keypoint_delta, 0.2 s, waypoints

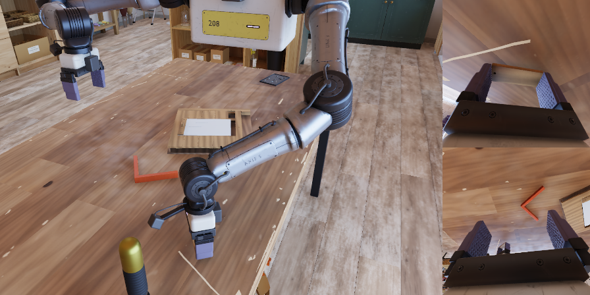R -371 361 924, 0 100 -1, 38 1 93, 94. L -49 614 608, 0 100 -1, -25 1 97, 76. Base. Camera 650, 0 51 86, 100 0 0

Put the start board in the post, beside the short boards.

R500500500 L498481526520500499480500502 B500500500
